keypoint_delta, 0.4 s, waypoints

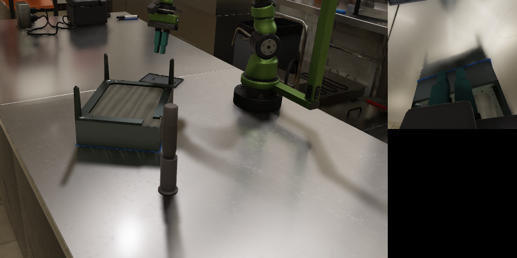R -93 444 1497, -9 97 -22, 96 3 -28, 11. Camera 604, 2 44 90, 100 -5 0

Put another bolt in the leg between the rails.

R508605649464456420461453412
